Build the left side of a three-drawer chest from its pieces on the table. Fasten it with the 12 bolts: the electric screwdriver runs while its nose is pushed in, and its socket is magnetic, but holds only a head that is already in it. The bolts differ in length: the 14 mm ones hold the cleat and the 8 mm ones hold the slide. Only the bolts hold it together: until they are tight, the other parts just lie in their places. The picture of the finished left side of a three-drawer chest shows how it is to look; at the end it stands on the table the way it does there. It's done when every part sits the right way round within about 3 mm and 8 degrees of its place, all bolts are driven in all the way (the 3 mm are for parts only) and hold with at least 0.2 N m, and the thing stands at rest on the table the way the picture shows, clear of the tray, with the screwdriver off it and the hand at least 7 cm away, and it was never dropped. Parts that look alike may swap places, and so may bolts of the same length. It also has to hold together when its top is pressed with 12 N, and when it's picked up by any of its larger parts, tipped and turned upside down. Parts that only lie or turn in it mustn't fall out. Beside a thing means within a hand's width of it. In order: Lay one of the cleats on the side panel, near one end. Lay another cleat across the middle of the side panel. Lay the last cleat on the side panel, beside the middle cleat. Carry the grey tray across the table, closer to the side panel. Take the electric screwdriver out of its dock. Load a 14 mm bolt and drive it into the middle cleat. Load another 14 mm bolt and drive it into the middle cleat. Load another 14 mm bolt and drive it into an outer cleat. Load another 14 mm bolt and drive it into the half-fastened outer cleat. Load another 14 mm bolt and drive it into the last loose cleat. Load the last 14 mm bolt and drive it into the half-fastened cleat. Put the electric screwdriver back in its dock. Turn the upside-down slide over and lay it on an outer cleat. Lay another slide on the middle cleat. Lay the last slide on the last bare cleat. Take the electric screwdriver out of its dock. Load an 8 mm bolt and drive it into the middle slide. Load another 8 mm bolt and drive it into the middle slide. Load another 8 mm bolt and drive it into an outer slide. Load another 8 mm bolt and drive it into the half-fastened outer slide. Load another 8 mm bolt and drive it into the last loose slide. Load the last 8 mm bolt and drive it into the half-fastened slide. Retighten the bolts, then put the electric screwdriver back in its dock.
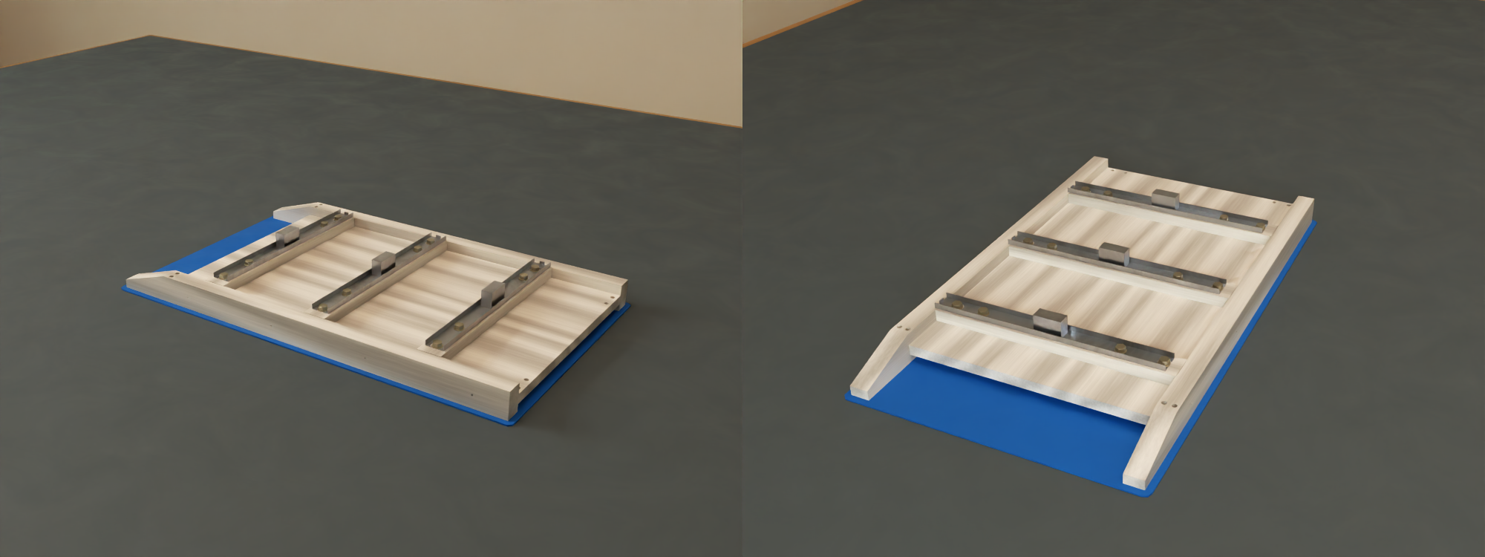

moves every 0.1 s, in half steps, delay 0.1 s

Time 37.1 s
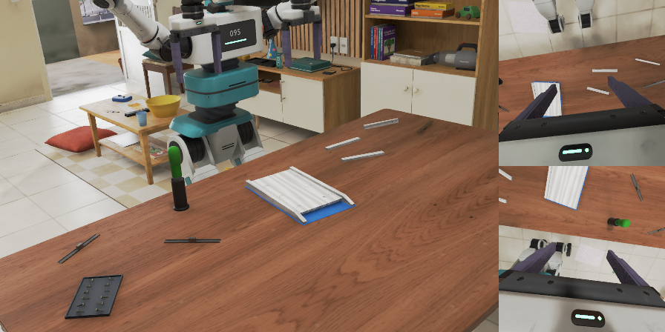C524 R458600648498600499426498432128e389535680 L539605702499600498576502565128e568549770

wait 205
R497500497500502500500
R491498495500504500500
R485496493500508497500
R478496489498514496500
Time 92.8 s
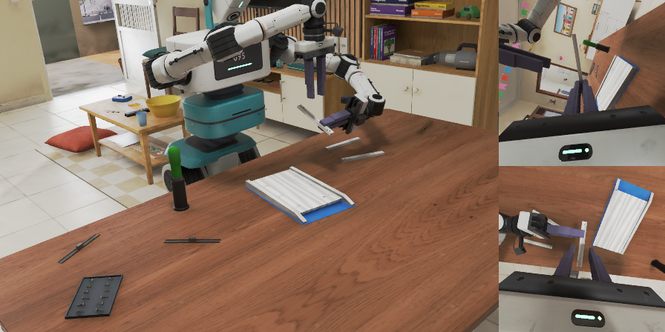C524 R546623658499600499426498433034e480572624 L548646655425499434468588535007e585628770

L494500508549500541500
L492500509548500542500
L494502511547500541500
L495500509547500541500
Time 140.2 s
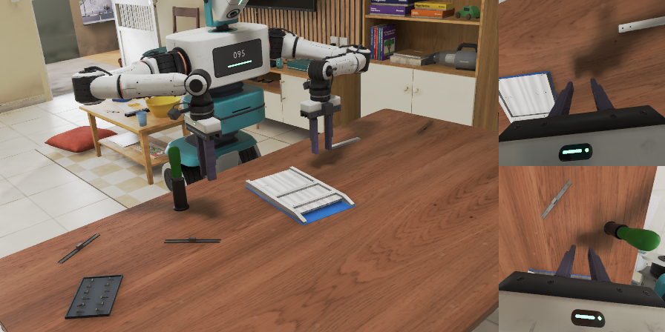C524 R461657591500600502446498584031e388590603 L550671666499600498588502547044e590612730

L533500566501562498500
L532500568501562498500
L532502568502562501504
L532502568502562501500
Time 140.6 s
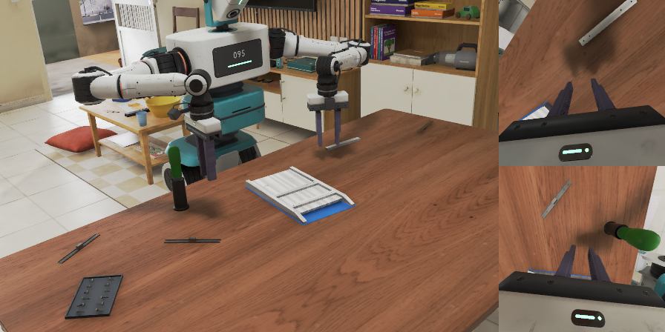C524 R461657591500600502446498584031e388590603 L557671679498600498600502508047e593610748

L533502566501562498500e494476583
L535502568501562498500
L535502568500562500504
L535504568500560500500
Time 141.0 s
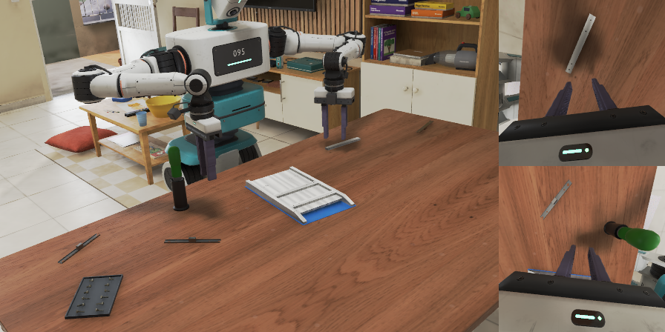C524 R461657591500600502446498584031e388589603 L565672696498600500590501456051e591605767

L533502561501556498500
L528500554501550498500
L522500542500540500500
L515500528500526500500
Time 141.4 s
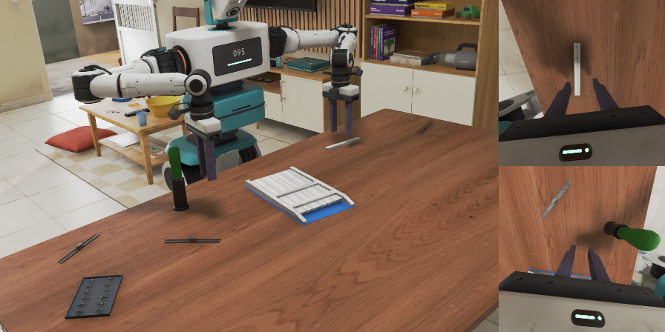C524 R461657591500600502446498584031e388589603 L572672710499600500563501423055e586601784

L509500515503512500504
L503500505503504500500
L500500500500502500500
hold
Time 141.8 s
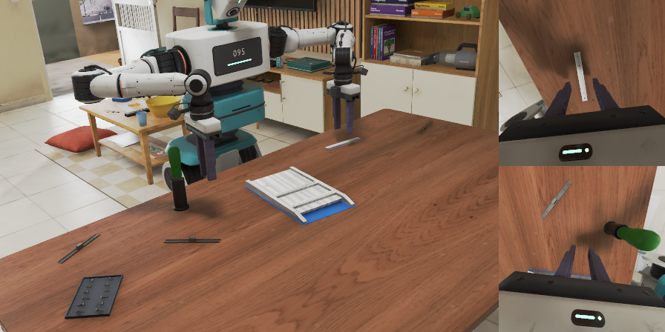C524 R461657591500600502446498584031e388589603 L574672714498600501553502415055e584599788

L500500500500500500504
L500500500500498500497
hold
L500500500500500500500
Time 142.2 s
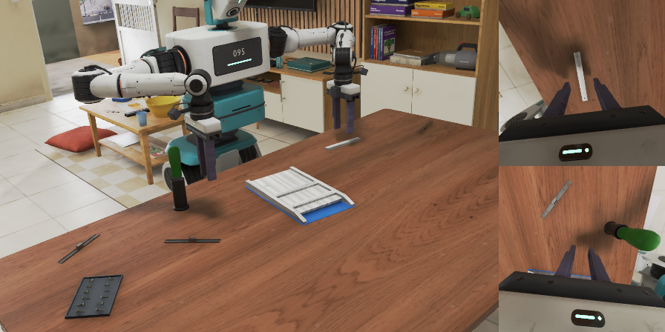C524 R461657591500600502446498584031e388589603 L574672714498600501553502415059e584599788

L500500500500500500507
hold
hold
hold
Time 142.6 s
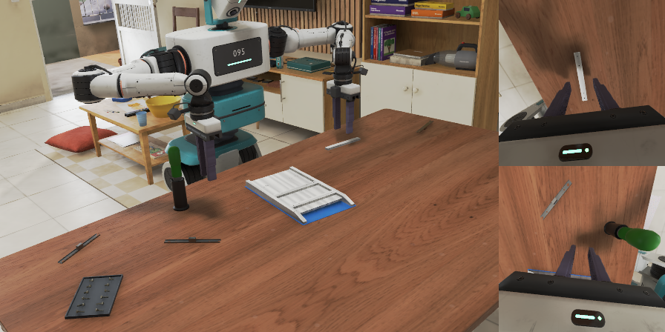C524 R461657591500600502446498584031e388589603 L574672714498600501553502415056e584599788

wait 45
L500502500500500500493
L500510500
L499520502500500500478
L497532500
L494542501500498500474
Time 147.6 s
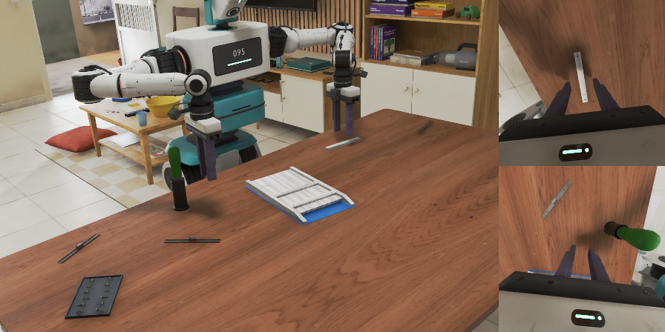C524 R461657591500600502446499584031e388589603 L574675714498600501553502415048e584600788

L497538500
L499528502
L502522501
L502520501
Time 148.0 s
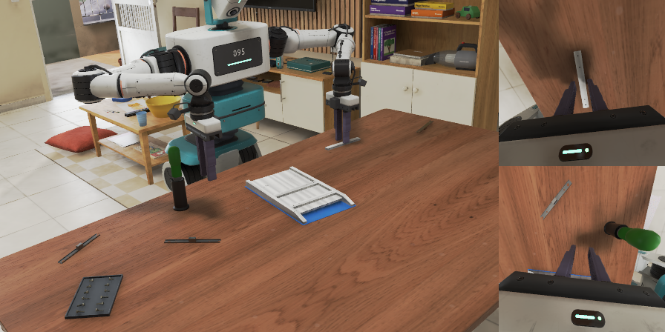C524 R461657591500600502446499584031e388589603 L574683714498600501554502416030e584602787

L500512500
hold
L500500500
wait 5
L500500500501500498470
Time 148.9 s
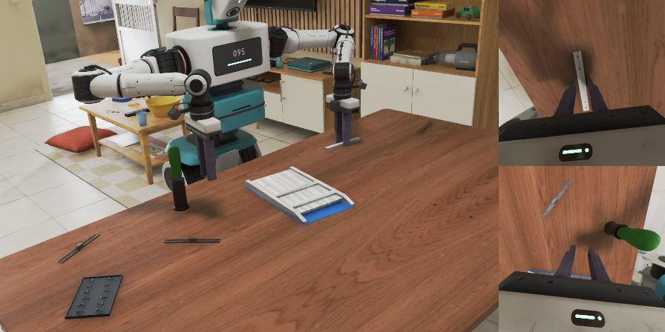C524 R461657591500600502446498584031e388589603 L574685714498600501554502416030e584602787

hold
hold
hold
hold
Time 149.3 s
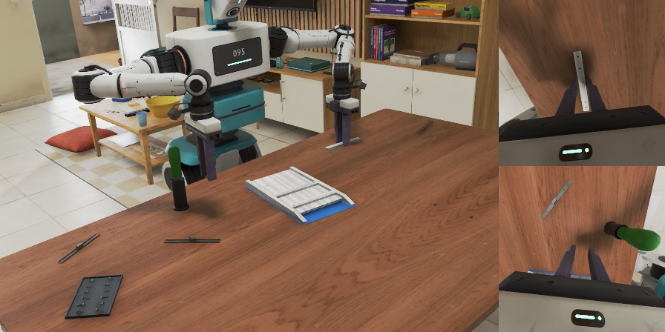C524 R461657591500600502446498584031e388589603 L574685714499600502554502416016e584602786

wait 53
R500500500500500500505
R497500495497502500500 L500494500
R491502485497508500509 L500482500
R480504471493518499500 L497464497
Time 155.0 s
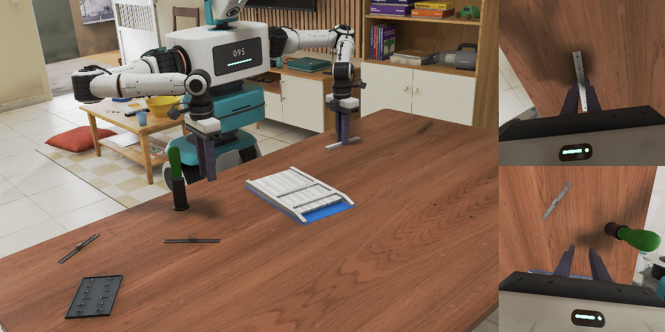C524 R461657591499600500447500585041e388589603 L574684714499600501554502416016e584602787

R469506453488530498509 L495446493
R457506436485542496500 L480446471499500502500
R450506420481550495509 L459460443
R446510411479552493500 L446476424500502503500
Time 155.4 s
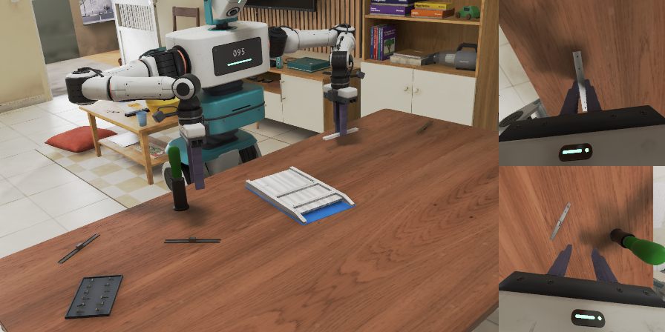C524 R453658579501600491471509595058e383591606 L570674709499600500554501416016e585601785

R446512411479554491509 L441488418e535524389
R443510412479554488500e468508523 L438494418
R440512412479552485508 L437496419499500502500
R442512410479552485500 L437496419497500503500
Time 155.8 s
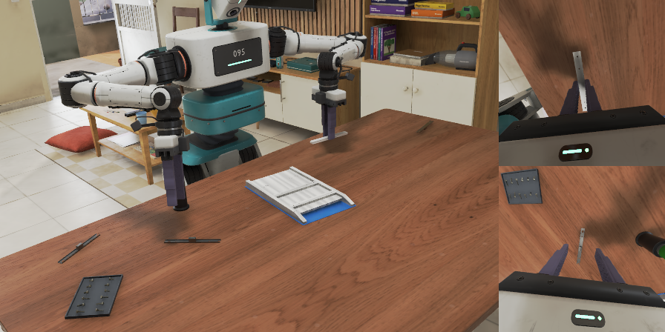C524 R440660560502597476513524596075e375594611 L557671692498600501553502415016e592606761

R443510412478552482509 L435498418497502503500
R445508413478552479500 L437494417
R444508414479550478509 L437492419497500503500
R444508414479548475500 L438492421
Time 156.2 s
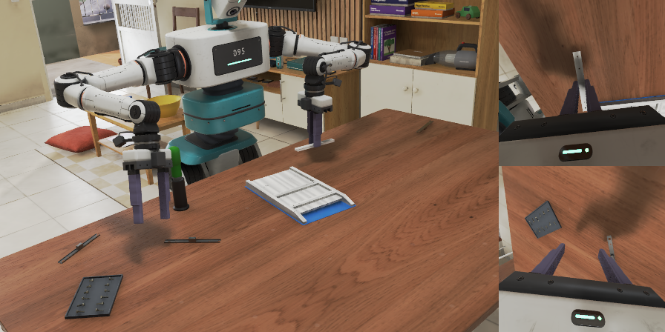C524 R429663544502592462548532581084e371595615 L545670676496600501552503415016e591610736

R444508414478548474509 L441492420496502502500
R442510413479548472500 L441492420
R442510413479546469509 L441492420497500503500
R444512414480544468500 L441494420497500503500
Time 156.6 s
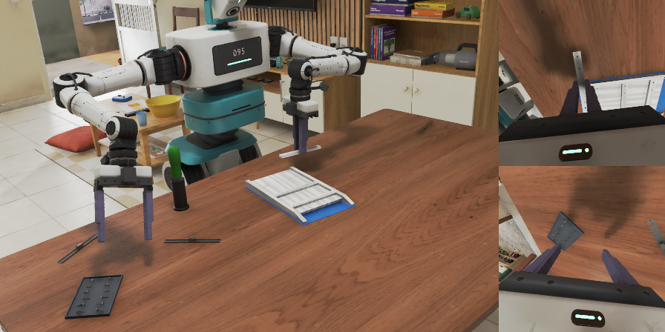C524 R415666523503584446583528548111e370596617 L530668656495600500552502415016e583611715

R444510414478542467506 L443494422
R450508420480538468500 L447500425496502502500
R458506432483532470500 L450508432
R472504449487524479500 L461522450
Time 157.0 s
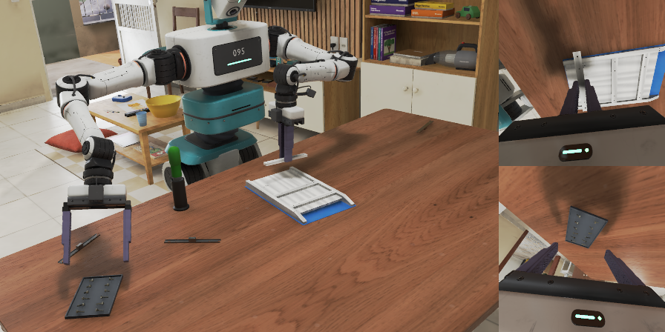C524 R405668507504576435597513520117e372596615 L519667641493600499551503414016e572611698

R484502466491516485500 L477538471
R491498482495508493500 L493542486
R498498493497502497506 L498534496499500502500
L500520500
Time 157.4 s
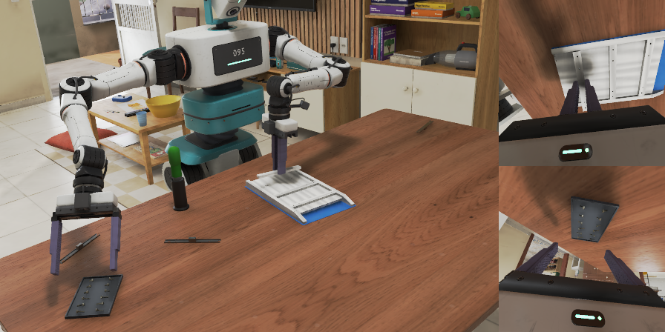C524 R400669499503570429600501506117e374597612 L513675633493600498551502414016e565614692

hold
R502500501
R502500501502500501506
R500500500500500500497
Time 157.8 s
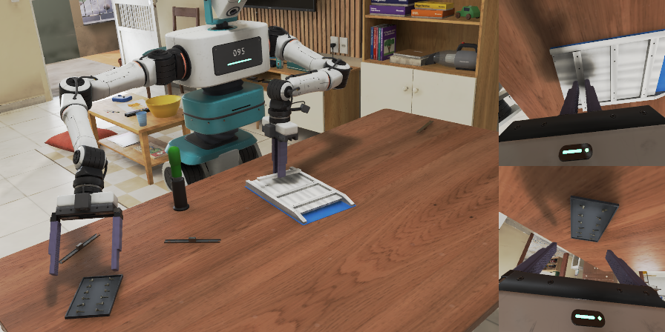C524 R400669499504570429600501506123e374597612 L513677633493600498551502414016e565615693

hold
hold
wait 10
L502504501
L500510503
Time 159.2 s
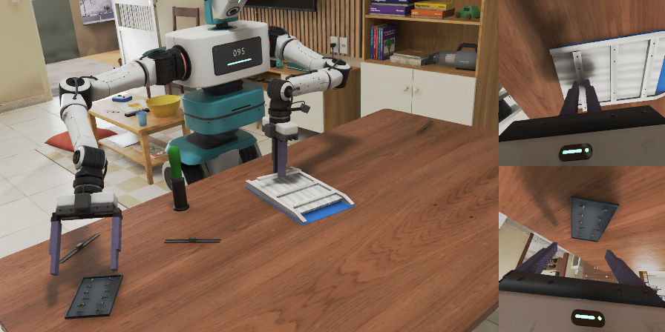C524 R400669499504570429600501506120e374597612 L513677633493600498551502414016e565615693

L499512502
L499512502
L502510501
L503506503500500497500
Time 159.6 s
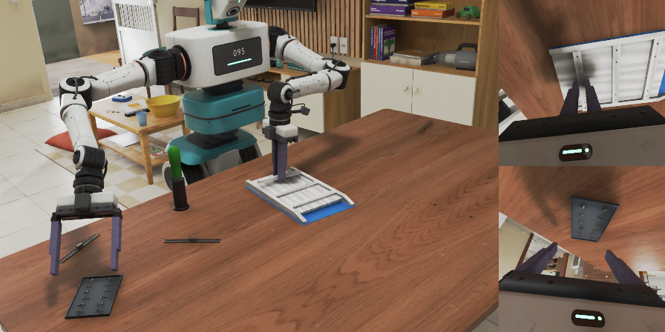C524 R400669499504570429600501506120e374597612 L513679634492600498551502414016e565617693

L503504503501500496500
L503504503504500495500
L503504503505500494500
L503504503505500494500
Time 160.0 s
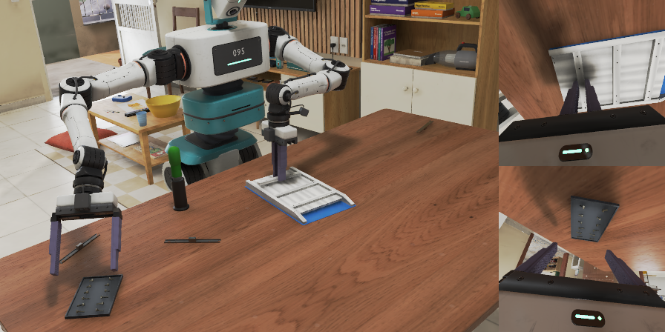C524 R400669499504570429600501506120e374597612 L513680634495600499551502414016e564617693

L503504503502500494500
hold
L502504501503500497500
L502506501
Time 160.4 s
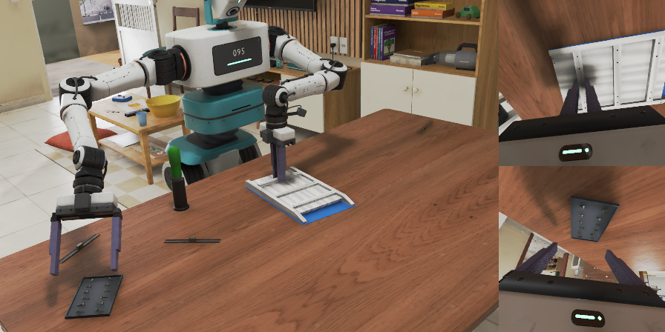C524 R400669499504570429600501506120e374597612 L513681634498600500551501414016e563616691

L502506501
L502504501
L500504503
L499504504
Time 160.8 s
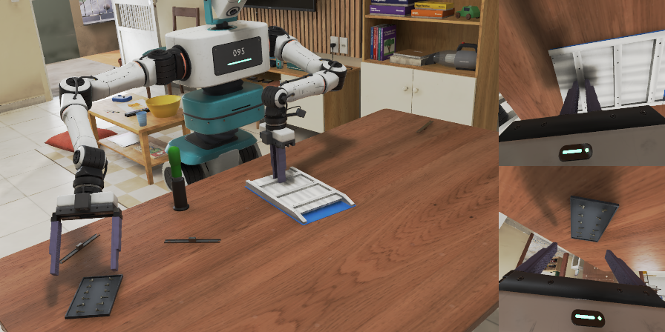C524 R400669499504570429600501506120e374597612 L513682634499600501551502414016e562616691

L500506503
L502506501
L503506500
L504506498
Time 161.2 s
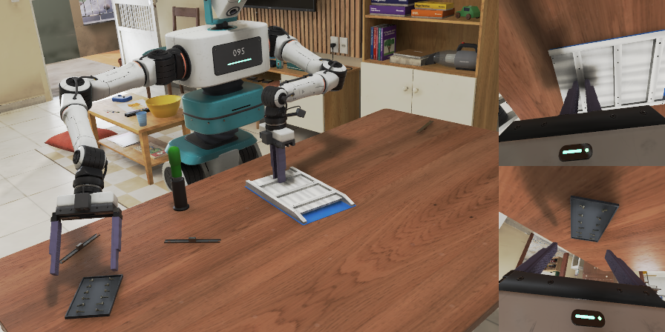C524 R400669499504570429600501506120e374597612 L513682634499600501551501414016e562616691

L504506498500498500500
L503506500
hold
hold
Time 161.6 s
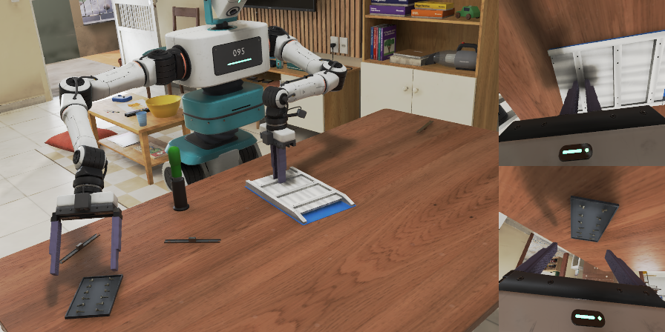C524 R400669499504570429600501506120e374597612 L513682634499600501551502414016e562616691

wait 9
L502502501
hold
L502500501500500500516
hold
hold
hold
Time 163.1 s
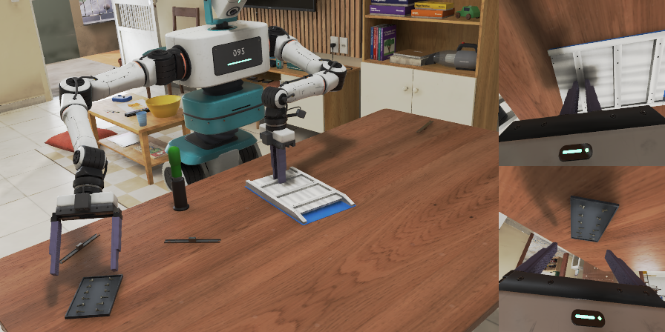C524 R400669499504570429600501506120e374597612 L513682634499600501551502414024e562616691

hold
L498500499
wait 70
R500500500500500500503
R502506501 L499490502
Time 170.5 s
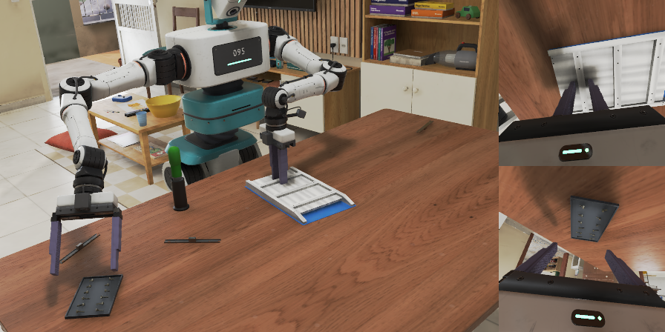C524 R400669499504570429600501506120e374597612 L513682634499600501551502414032e562616691

R505514504502500501494 L500480503
R506528505 L505462504
R508538506500500500489 L511446509500500500503
R508540506 L531450528
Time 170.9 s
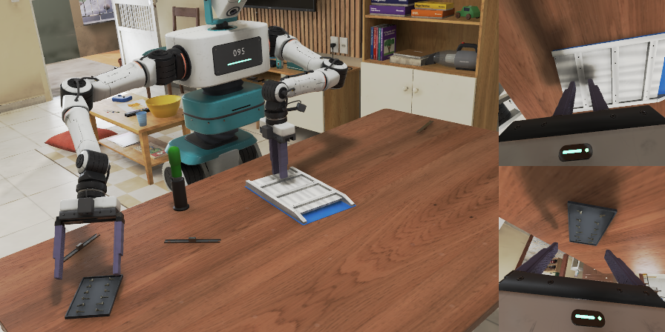C524 R401673499503570429600502506112e375598612 L514676635499600501551501414032e563614691

R508538506 L553466549502500501496
R505530504 L568480559
R500524500 L572488560500500500495
R499520502 L574492561500500500505e557490573
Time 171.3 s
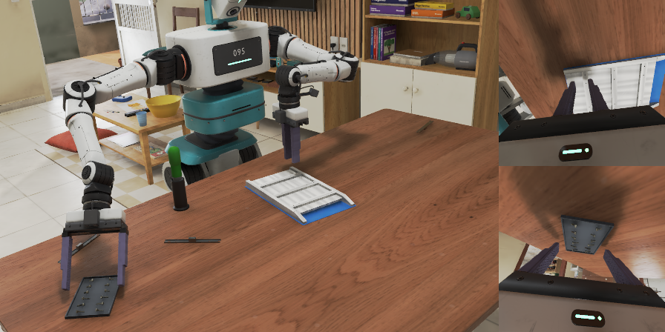C524 R403681500504570429600501506112e377600610 L526669645499600501551501414027e573611699

R499516502 L573490563503500500508
L573488563
L573488566
R500500500 L575490567
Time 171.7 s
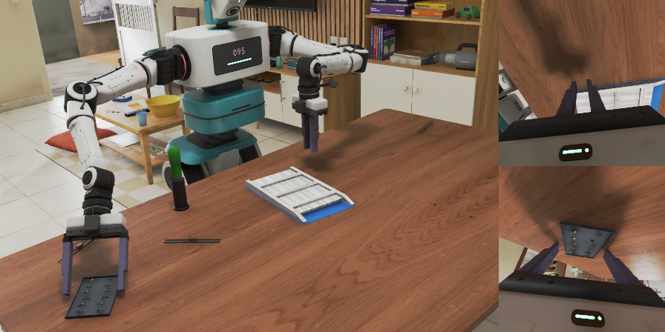C524 R402684501504570429600501506112e378600609 L542666659499600501551501414025e585610717

L573490566501500498496
R500500500 L574488564
L576486562
L573488563502500501500
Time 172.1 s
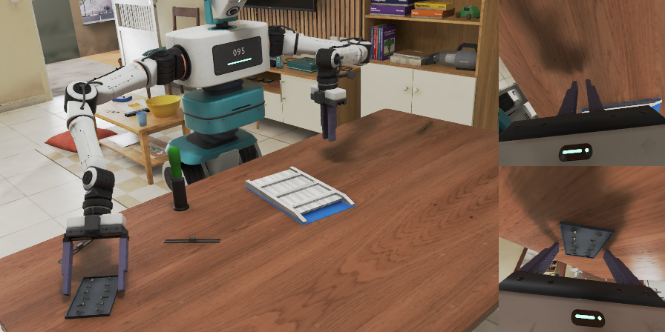C524 R402684501504570429600501506112e378601609 L559664673499600501551501414021e592608737

L570490563502500501496
L571488564
L573488566
L574488564
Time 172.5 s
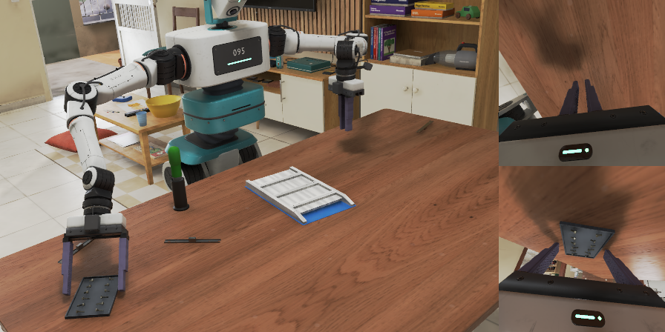C524 R402684501504570429600501506112e378601609 L575661687498600501551502414017e593604758

L574486561501500498496
L572486560
L570488560
L561490555
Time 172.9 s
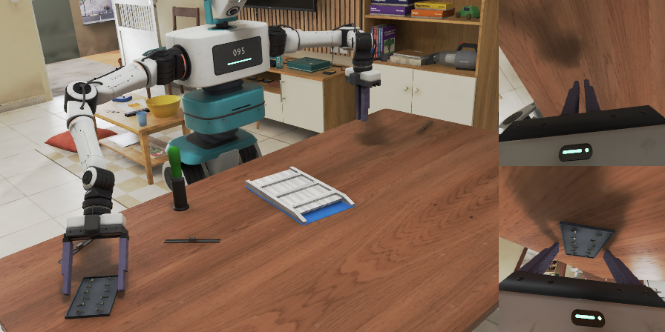C524 R402684501504570429600501506112e378600609 L591658701499600501551502414013e590601774

L553492546
L537496533
L522498521501500498503
L512498510
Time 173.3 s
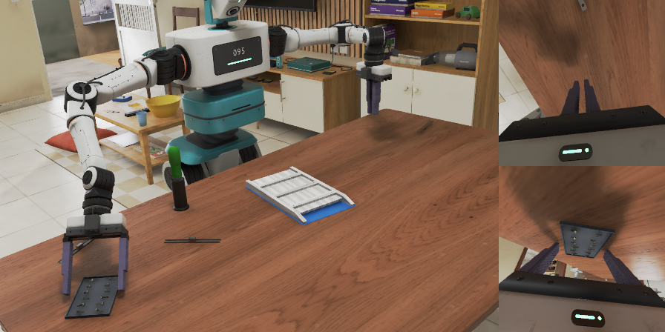C524 R402684501504570429600501506112e378600609 L601657710499600501551502414013e586598783

hold
L500500500500500500500
L498500499500500500503
L500500500500500500496
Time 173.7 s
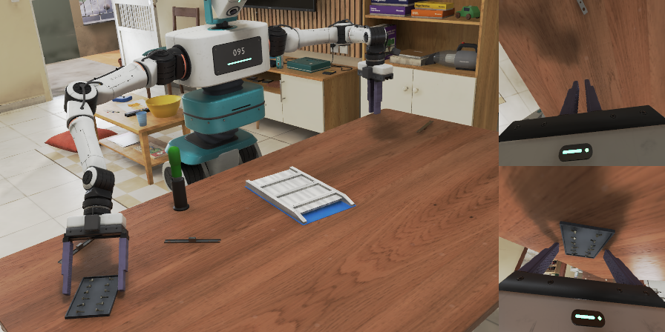C524 R402684501504570429600501506112e378600609 L602656711499600501551502414016e586598784

hold
hold
L500500500500500500506
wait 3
R500504500
R500506500
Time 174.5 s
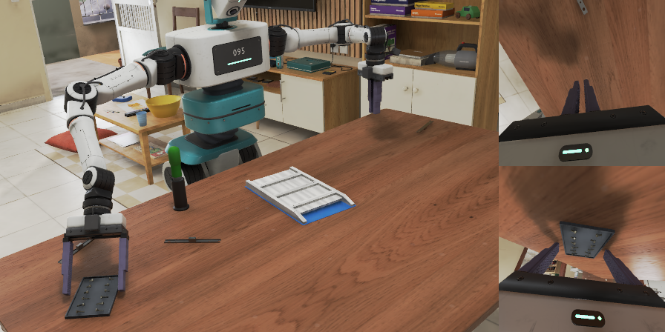C524 R402684501504570429600501506112e378601609 L602656711499600501551502414012e586598784

R500506500
R500506500
R502506501
R502504501
